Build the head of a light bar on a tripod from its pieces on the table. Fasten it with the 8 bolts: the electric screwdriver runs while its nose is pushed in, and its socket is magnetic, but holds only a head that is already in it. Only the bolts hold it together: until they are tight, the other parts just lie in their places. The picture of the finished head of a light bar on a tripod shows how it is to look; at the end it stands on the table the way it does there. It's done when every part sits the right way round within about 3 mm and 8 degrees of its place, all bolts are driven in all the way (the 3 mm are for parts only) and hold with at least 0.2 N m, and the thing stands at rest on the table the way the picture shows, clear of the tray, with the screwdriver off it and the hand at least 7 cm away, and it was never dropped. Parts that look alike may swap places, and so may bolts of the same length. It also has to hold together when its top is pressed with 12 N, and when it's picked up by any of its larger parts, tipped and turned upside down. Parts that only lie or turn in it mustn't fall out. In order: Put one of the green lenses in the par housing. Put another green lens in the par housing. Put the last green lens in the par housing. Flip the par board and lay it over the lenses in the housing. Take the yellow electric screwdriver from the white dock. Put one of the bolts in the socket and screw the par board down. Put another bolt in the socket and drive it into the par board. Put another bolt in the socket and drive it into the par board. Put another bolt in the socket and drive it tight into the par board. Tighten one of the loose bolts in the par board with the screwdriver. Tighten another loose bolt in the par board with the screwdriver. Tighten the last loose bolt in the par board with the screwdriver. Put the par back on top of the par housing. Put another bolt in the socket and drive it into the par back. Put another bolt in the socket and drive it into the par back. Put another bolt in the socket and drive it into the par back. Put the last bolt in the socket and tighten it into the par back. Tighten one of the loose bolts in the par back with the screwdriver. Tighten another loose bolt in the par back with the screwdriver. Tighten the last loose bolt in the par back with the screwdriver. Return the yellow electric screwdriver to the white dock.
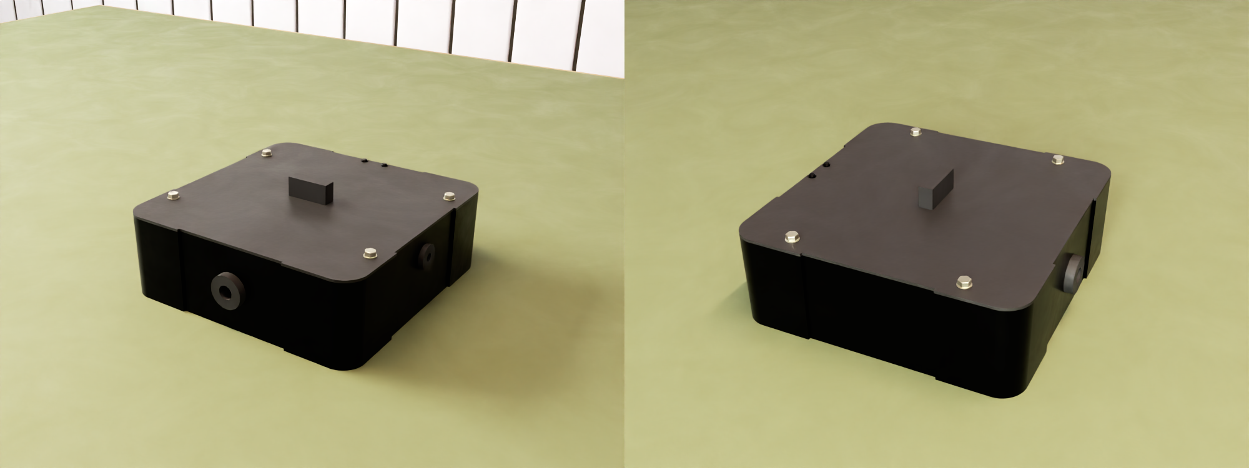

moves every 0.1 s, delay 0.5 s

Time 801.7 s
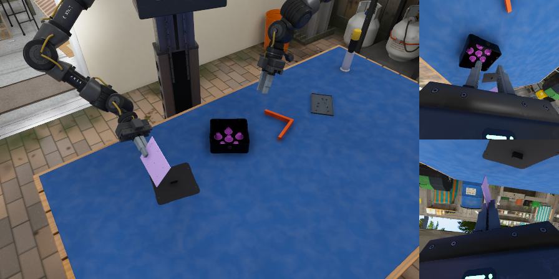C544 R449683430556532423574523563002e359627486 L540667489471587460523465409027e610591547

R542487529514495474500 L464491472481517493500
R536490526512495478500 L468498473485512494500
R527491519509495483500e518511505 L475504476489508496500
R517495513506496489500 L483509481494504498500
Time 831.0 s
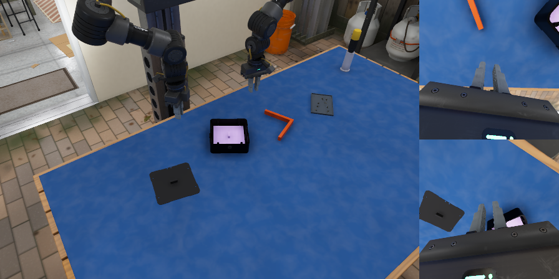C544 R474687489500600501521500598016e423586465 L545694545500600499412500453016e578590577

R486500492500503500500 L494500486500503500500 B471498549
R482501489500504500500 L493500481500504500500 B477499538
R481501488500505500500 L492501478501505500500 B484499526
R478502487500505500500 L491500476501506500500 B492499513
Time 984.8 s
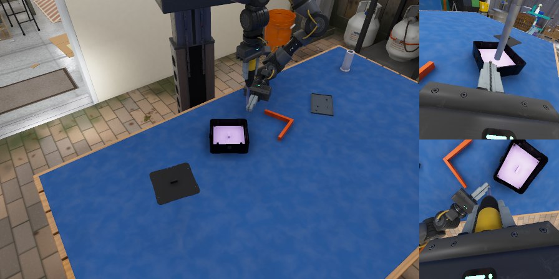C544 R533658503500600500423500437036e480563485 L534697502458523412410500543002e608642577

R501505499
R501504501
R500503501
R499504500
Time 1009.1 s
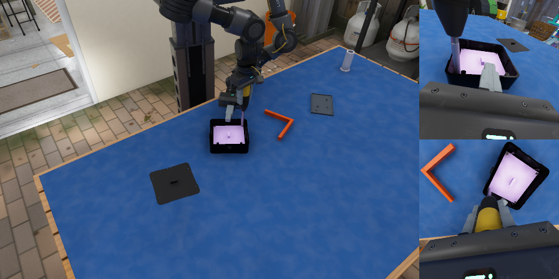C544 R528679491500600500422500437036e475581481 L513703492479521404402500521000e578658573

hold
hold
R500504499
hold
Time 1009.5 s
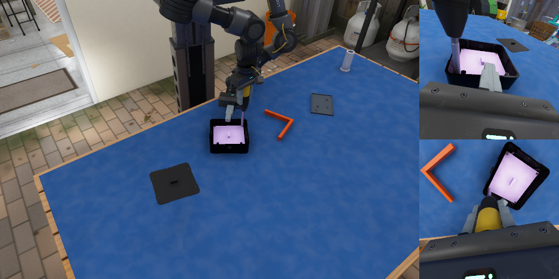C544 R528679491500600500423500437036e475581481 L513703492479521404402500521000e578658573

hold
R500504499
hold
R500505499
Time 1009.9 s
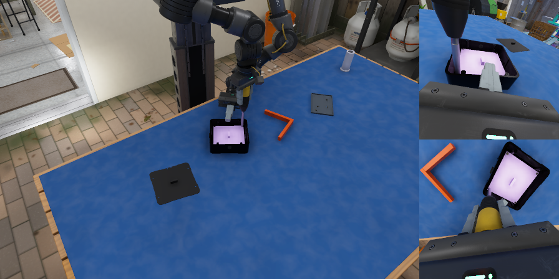C544 R528679491500600500423500437036e475582481 L513703492479521404402500521000e578658573

hold
R500504499
hold
hold
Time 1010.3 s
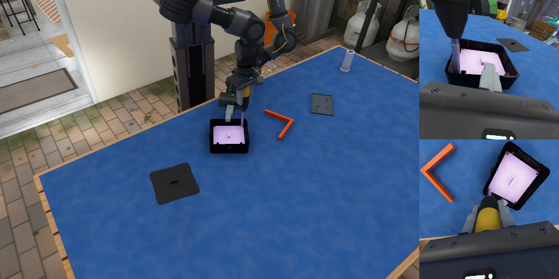C544 R528679491500600500423500437036e475582481 L513703492479521404402500521000e578658573

R500504499
hold
hold
hold
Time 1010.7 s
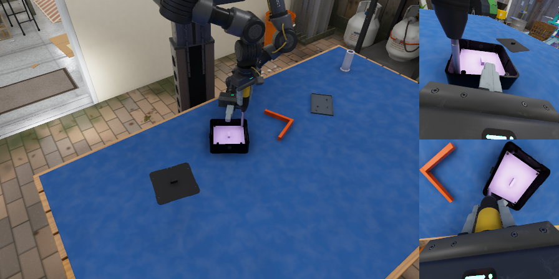C544 R528679491500600500423500437036e475582481 L513703492479520404402500521000e578658573

hold
hold
R500500499
R499494499
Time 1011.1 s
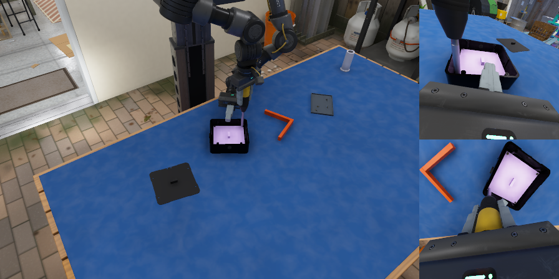C544 R528679491500600500423500437036e475582481 L513703492479521404402500521000e578658573

R499493499
hold
R500497499
hold
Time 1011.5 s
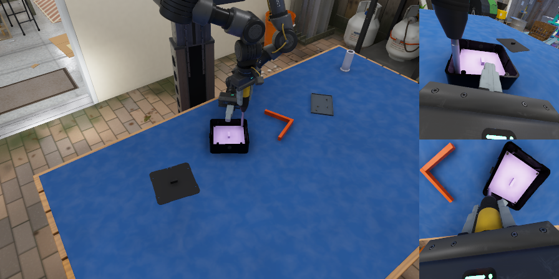C544 R528679491500600500423500437036e475582481 L513703492479521404402500521000e578658573

hold
hold
hold
R500492499
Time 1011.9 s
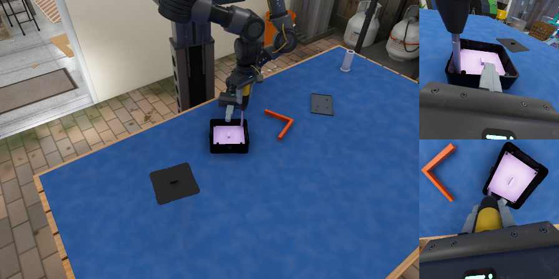C544 R527677491500600500422500437036e475580481 L513703492479521404402499521000e578658573

R500474500
R498465500
R491475499
R480489499
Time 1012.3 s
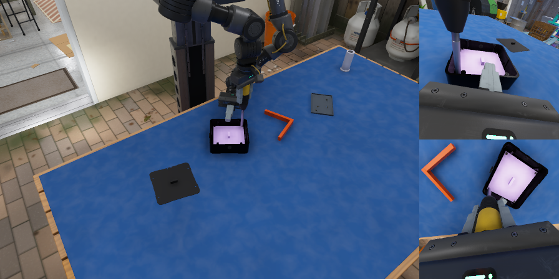C544 R528677491500600500422500437036e475580481 L513703492479521404402499521000e578658573

R465492500
R455491501
R450491501
R455497501
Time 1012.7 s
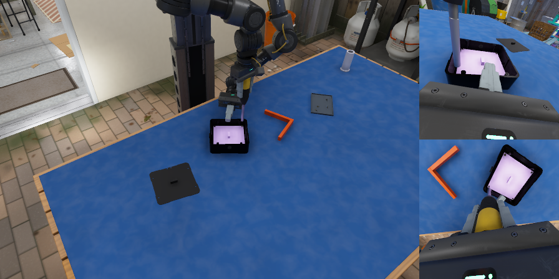C544 R526667492500600500423500437036e472573479 L513703492479521404402499521000e578658573

R467508500500500501500
R481519499e488510496
R491525499
R497524499
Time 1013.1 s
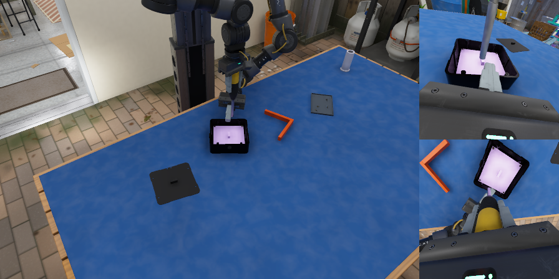C544 R512664492501600500422500437036e457571472 L513703492479521404402499521000e578658573

R499519499
R499511499
R500504499
hold
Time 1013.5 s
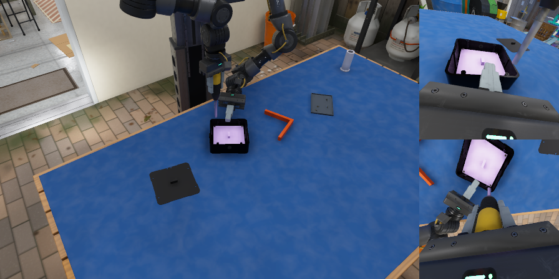C544 R499670492500600500423500437036e450574470 L513703492479521404402500521000e578658573

hold
hold
hold
hold
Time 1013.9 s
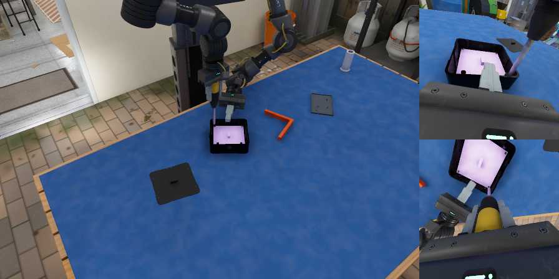C544 R499675492500600500423500437036e450579470 L513703492479521404402500521000e578658573

hold
hold
R500500499
hold
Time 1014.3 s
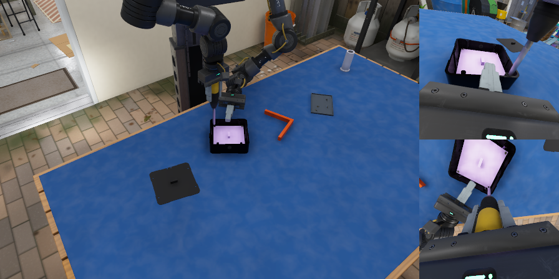C544 R499675492500600500423500437036e450579470 L513703492479521404402500521000e578658573

hold
hold
hold
R501500499
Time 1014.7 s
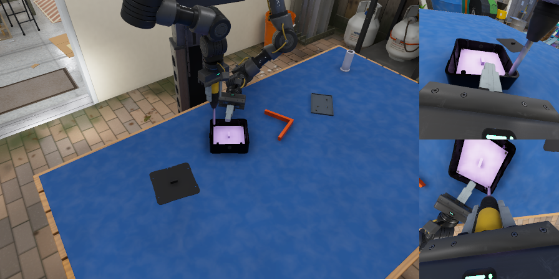C544 R499675492500600500423500437036e450579470 L513703492479521404402500521000e578658573

R502502498
R503504498
R502504498
R501504499
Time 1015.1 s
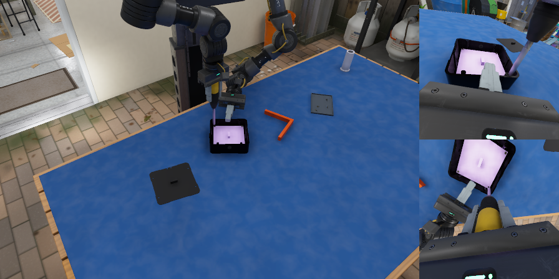C544 R499675492500600500423500437036e450579470 L513703492479521404402500521000e578658573

R501504499
R500504499
R500504499
R500504499
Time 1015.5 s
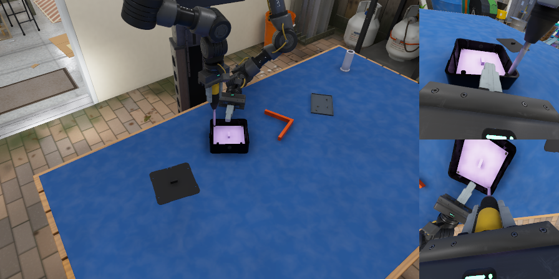C544 R500677492500600500423500437036e451580471 L513703492479521404402500521000e578658573

R500504499
hold
hold
R500504499
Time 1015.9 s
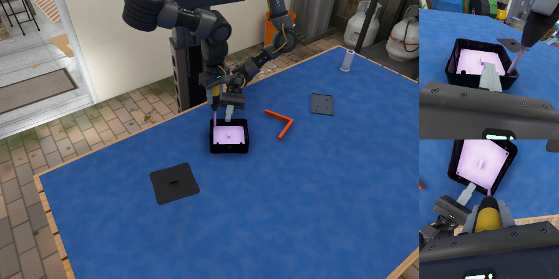C544 R500678492500600500423500437036e451581471 L513703492479521404402500521000e578658573

hold
hold
hold
hold
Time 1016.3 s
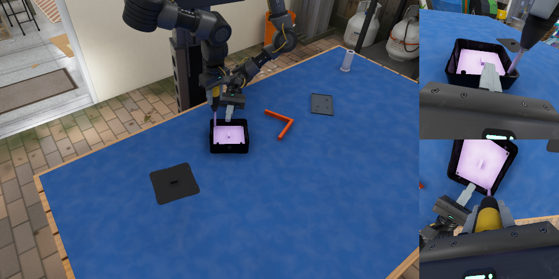C544 R500679492500600500423499437036e451582471 L513703492479521404402500521000e578658573

R500504499
hold
hold
R500504499
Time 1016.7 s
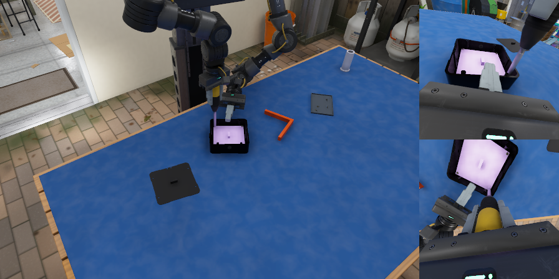C544 R500679492500600500423500437036e451582471 L513703492479521404402500521000e578658573

hold
hold
hold
R500504499
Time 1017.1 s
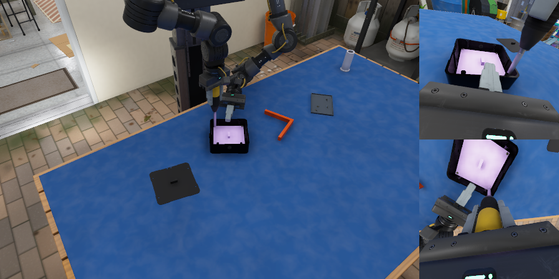C544 R500679492499600500423499437036e451582471 L513703492479521404402500521000e578658573

hold
hold
R500504499
hold
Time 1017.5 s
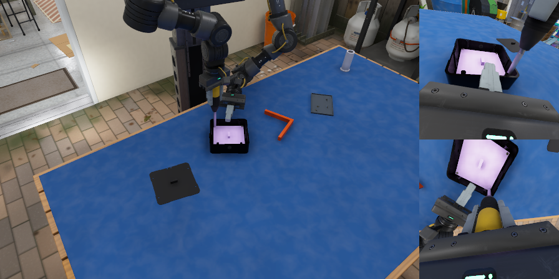C544 R500679492500600500423499436036e451582471 L513703492479521404402500521000e578658573

hold
hold
R500505499
hold
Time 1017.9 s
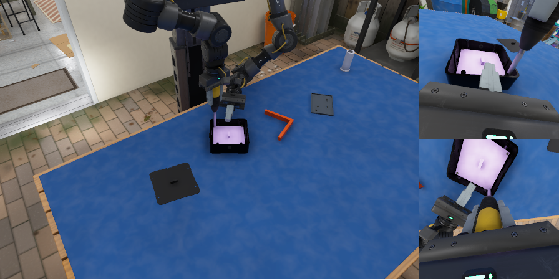C544 R500679492500600500423499437036e451582471 L513703492479521404402500521000e578658573

R500504499
hold
hold
hold
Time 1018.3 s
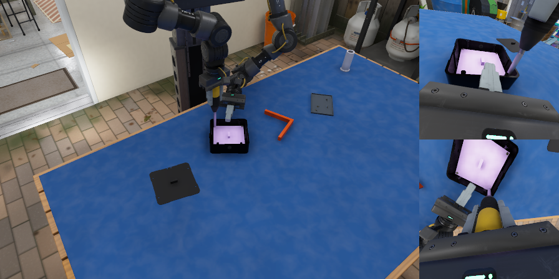C544 R500679492500600500423499437036e451582471 L513703492479521404402500521000e578658573

hold
R500499499
R500492499
R500491499
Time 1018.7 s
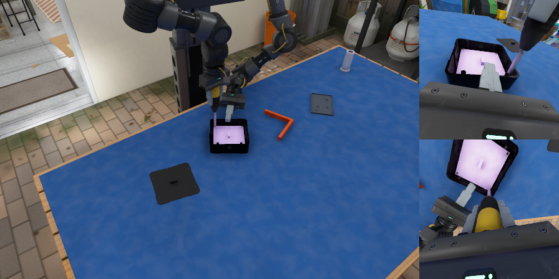C544 R500680492500600500423499437036e451582471 L513703492479521404402500521000e578658573

hold
hold
hold
hold
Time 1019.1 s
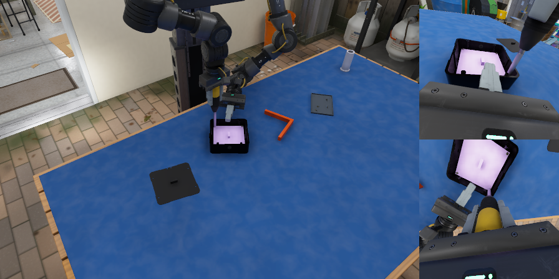C544 R500678492500600500423499437036e451581471 L513703492479521404402500521000e578658573

hold
hold
R500491499
R500472499
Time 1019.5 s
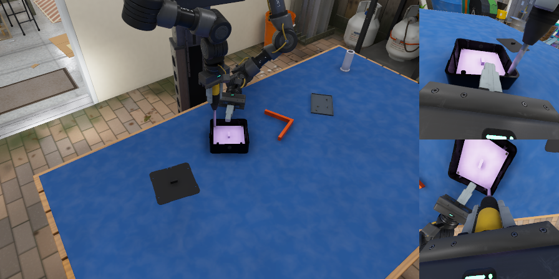C544 R500677492500600500423500437036e450580471 L513703492479521404402500521000e578658573

R503465497
R507478493
R515491484
R525495473
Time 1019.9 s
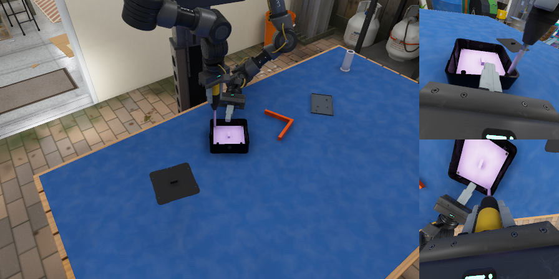C544 R500677492500600500423500437036e450580470 L513703492479521404402500521000e578658573

R533494466
R536494462
R536494462499499499500
R534495464
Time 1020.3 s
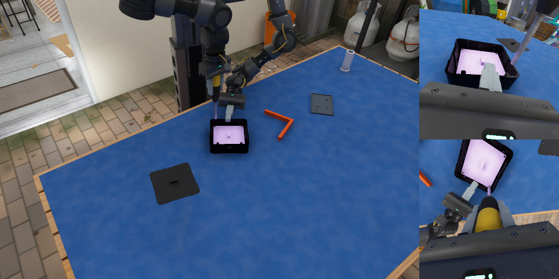C544 R501666490500600500423500437036e451572470 L513703492479521404402500521000e578658573

R529500470
R521510478
R513519485
R506525492
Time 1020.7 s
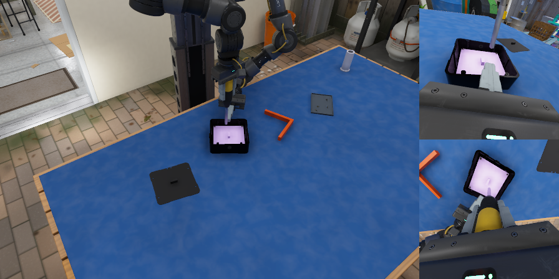C544 R515664476499600500423500437036e461571474 L513703492479521404402500521000e578658573

R503525496
R502519498
R502510498
R501504499
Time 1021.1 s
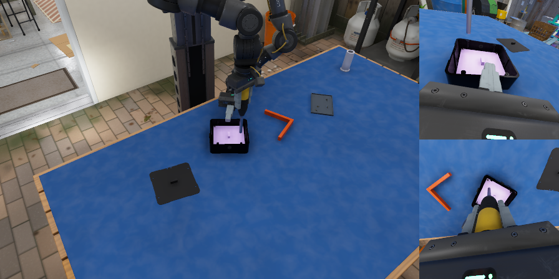C544 R526667465500600500423500436036e471574478 L513703492479521404402499521000e578658573

hold
hold
hold
hold
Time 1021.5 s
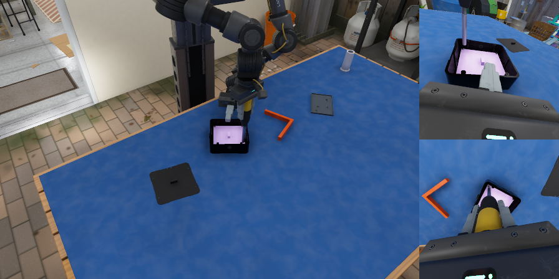C544 R527675464500600500423500436036e474580480 L513703492479521404402499521000e578658573

hold
hold
hold
hold
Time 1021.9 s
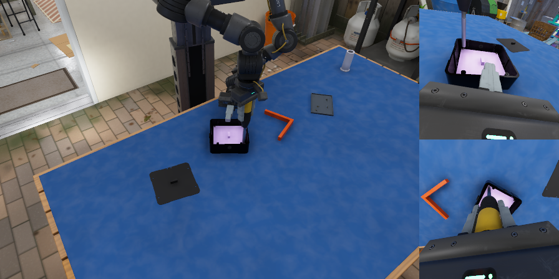C544 R527676464500600499423500436036e474580480 L513703492479521404402500521000e578658573

hold
hold
hold
hold
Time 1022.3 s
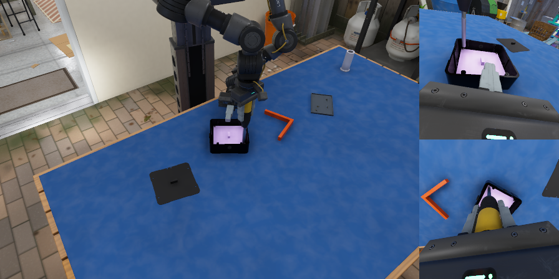C544 R527676464500600499423500436036e474580480 L513703492479521404402500521000e578658573

R501501499
R502503498
R502504497
R501505498
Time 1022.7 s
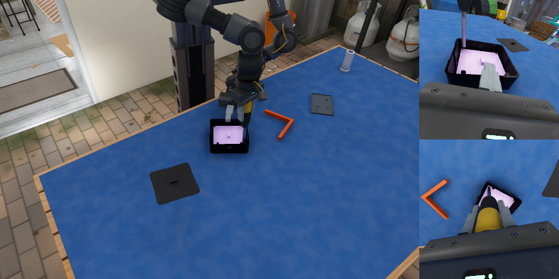C544 R527676464500600499423500436036e474580480 L513703492479521404402499521000e578658573

R501505499
R501505499
R500506499
hold
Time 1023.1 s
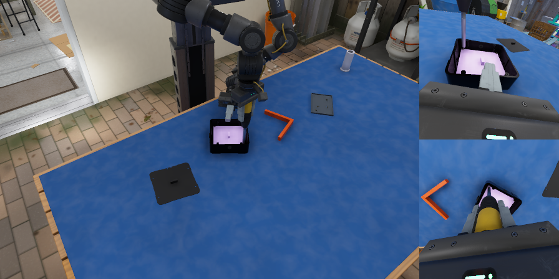C544 R527676464500600499423500436036e474581481 L513703492479521404402500521000e578658573

R500504499
R500503499
R500504500
hold
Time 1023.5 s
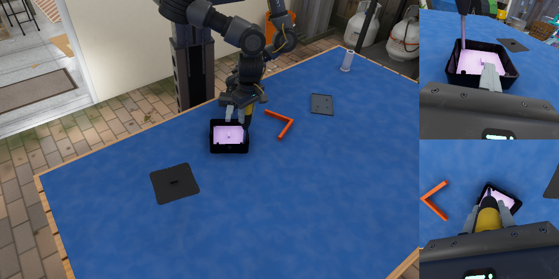C544 R527678463500600499423500436036e475582481 L513703492479521404402500521000e578658573

R500504499
R500504499
R500505499
hold
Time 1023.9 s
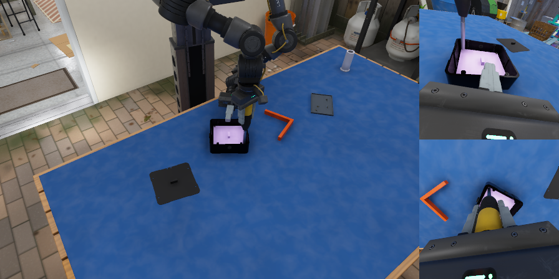C544 R527678463501600499423500436036e475582481 L513703492479521404402500521000e578658573

hold
R500505499
hold
hold
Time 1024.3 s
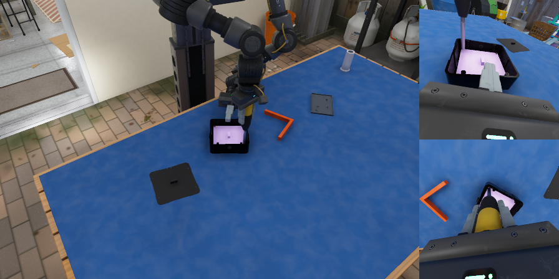C544 R527679463500600499423500436036e475583481 L513703492479521404402500521000e578658573

hold
hold
R500505499
hold
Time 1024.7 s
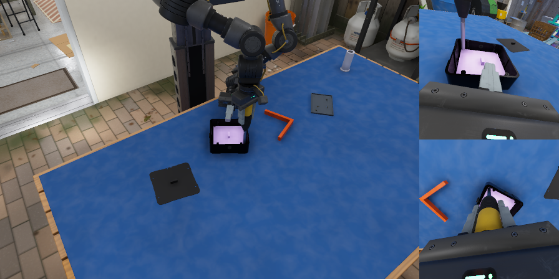C544 R527679463500600499423500436036e475583481 L513703492479521404402500521000e578658573

hold
R500505499
hold
hold
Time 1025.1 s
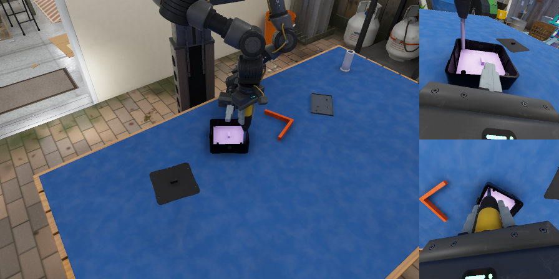C544 R527679463500600499423500436036e475583481 L513703492479521404402500521000e578658573

hold
R500505499
hold
hold
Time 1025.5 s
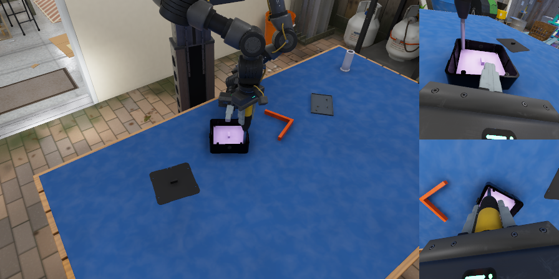C544 R527679463500600499423500436036e475583482 L513703492479521404402500521000e578658573

hold
hold
hold
hold
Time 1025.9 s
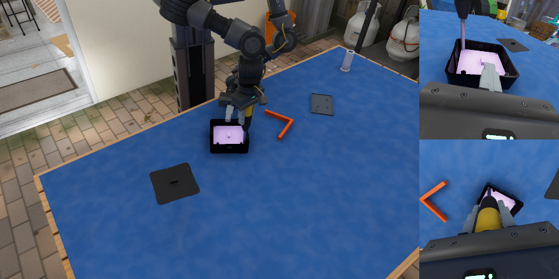C544 R527679463500600499423500436036e475583482 L513703492479521404402500521000e578658573

hold
Re497515500
R500500499
R499494499
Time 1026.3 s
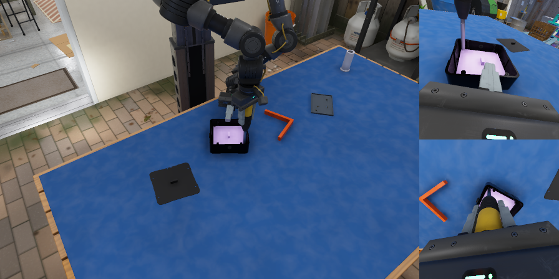C544 R527679463500600499423500436036e475583482 L513703492479521404402500521000e578658573

R500493499
R500495500
hold
hold
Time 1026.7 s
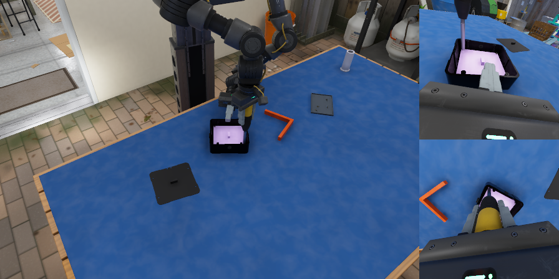C544 R527679463500600499423499436036e475586482 L513703492479521404402500521000e577657573

hold
hold
hold
hold
